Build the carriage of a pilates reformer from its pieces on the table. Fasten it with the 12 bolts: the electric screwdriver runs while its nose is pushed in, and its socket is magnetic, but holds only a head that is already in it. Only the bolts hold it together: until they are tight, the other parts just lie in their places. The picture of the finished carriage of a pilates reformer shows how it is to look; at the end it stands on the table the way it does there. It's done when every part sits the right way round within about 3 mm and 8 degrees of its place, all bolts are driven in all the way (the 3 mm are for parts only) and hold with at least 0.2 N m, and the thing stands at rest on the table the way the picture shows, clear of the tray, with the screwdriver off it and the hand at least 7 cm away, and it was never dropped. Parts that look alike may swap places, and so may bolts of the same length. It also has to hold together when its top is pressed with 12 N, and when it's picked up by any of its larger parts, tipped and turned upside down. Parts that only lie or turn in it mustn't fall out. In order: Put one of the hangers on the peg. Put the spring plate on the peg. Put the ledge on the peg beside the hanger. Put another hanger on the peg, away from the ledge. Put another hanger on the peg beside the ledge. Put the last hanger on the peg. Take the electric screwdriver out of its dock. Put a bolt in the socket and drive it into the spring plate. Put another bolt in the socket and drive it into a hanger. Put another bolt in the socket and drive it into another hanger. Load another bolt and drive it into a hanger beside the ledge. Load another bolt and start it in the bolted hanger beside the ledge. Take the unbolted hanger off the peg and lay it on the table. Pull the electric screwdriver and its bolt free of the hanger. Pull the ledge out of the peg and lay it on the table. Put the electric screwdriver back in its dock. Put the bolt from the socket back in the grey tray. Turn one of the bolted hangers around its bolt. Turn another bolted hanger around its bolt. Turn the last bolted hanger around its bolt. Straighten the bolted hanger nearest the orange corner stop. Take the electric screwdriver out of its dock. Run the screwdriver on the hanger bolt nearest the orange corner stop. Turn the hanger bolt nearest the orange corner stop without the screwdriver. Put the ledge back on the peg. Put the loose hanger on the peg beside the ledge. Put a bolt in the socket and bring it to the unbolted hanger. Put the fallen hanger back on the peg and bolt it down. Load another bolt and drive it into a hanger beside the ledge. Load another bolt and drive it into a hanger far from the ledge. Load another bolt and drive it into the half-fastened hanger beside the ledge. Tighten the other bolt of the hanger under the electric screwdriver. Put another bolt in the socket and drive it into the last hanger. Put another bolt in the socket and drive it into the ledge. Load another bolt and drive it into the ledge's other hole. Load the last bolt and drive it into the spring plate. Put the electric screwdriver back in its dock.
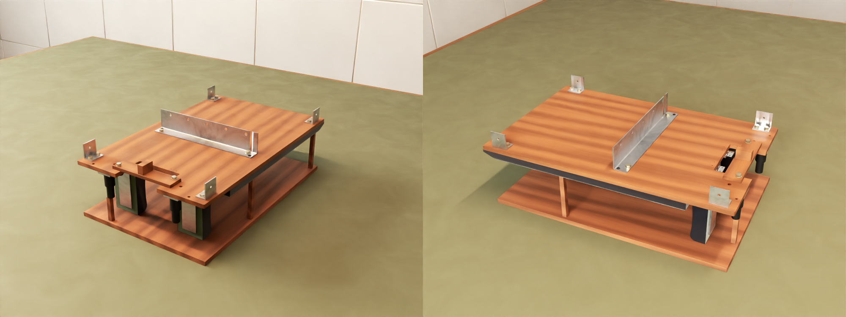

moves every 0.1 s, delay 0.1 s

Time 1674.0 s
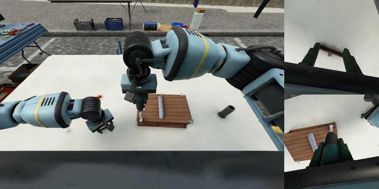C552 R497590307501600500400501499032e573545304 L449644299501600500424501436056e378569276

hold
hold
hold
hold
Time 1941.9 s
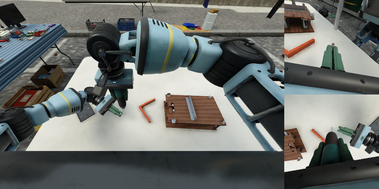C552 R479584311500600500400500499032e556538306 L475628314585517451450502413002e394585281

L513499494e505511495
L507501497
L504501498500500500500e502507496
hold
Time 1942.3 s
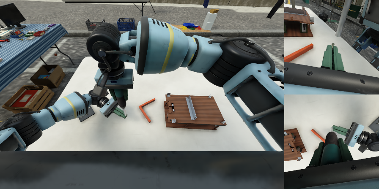C552 R479583311500600500400500499032e556538306 L479627313586515451450501413002e395588279

L500500499
hold
R500499500
hold
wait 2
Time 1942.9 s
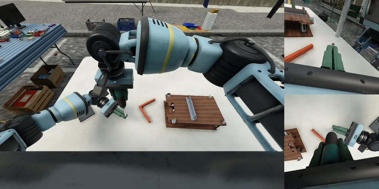C552 R479583311500600500400500499032e556538306 L479627312586515451450501413002e395589278

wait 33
R500500501
R499501503
R499504504
R499507503
R499507502
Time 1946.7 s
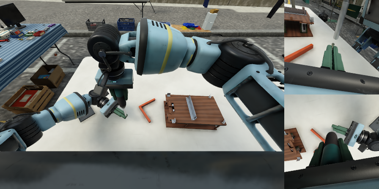C552 R479586312500600500400500499032e555539306 L479627312586515451450501413002e395589278

R500505501
R500503500
R500502500
R500503500
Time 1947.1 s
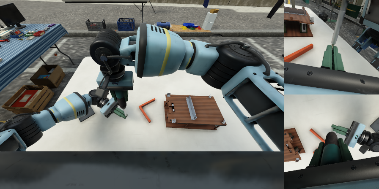C552 R479587312500600500400500499032e555540306 L479627312586515451450501413002e395589278

R500505500
R500507500
R500508500
R500507500
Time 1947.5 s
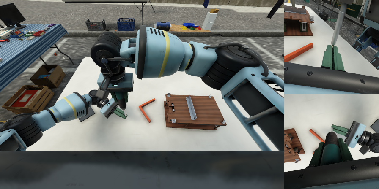C552 R479589312500600499400500499032e555541306 L479628312586516451450501413002e395589278

L501497500499500499505
L501497500499500498500
R499503500 L501497500498500496500e505508497
L501497500496500493500
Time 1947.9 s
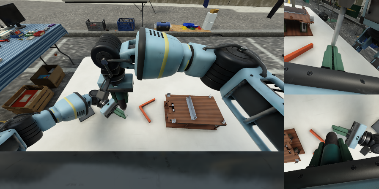C552 R479590312501600500400501499032e555541306 L479628312586514451450501413002e396590278

R500503501 L502497499495500491500
L502497499496500492500e511513496
R500502500 L502497499496500493500
R500500500 L501498499497500495500
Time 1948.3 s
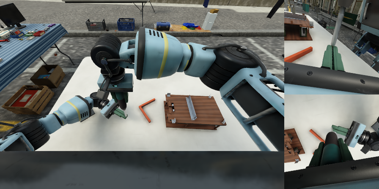C552 R479589313501600499400501499032e555541306 L479628312587501451451500413002e400595276

R500498500 L501498500
hold
R500500500
hold
hold
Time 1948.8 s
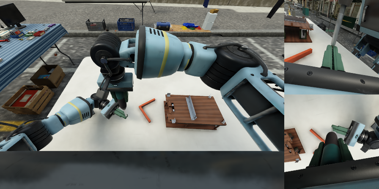C552 R479589313501600500400501499032e555541306 L479628312587500451451501413002e401595276

hold
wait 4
R499502500
R499505500
R499506500 L501498499499500498500
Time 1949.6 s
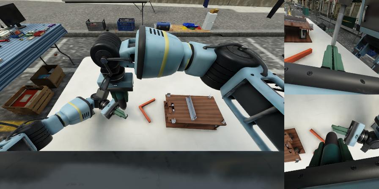C552 R479589313501600499400501499032e555541306 L479628312587501451451500413002e401595276

R500505500 L501498499497500494500e510512496
L502497499495500490500
R499503500 L502497499493500488500
L502496500494500490500e516512497
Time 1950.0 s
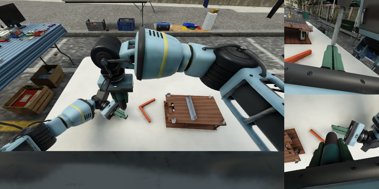C552 R479590313501600499400501499032e555541306 L480628312586488451450500413002e406600275

L501497500497500494500
R500502500 L500498500500500499500
L500497500503500504500e494499497
L500498501505499508500
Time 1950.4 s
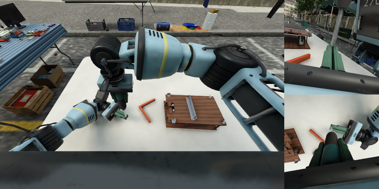C552 R478590313500600500400500499032e555541306 L480627312586487450450501413003e407601274

L499499501505499509500
R501501499 L499499501504500508500
R501498499
R501497499
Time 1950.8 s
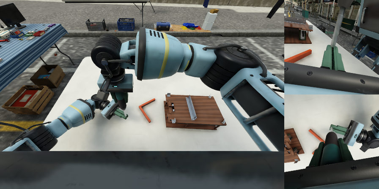C552 R478589313500600500400500499032e555541306 L480627312587500450450501413002e403599274

R500499499 L499499500500499500500
hold
hold
L500500500
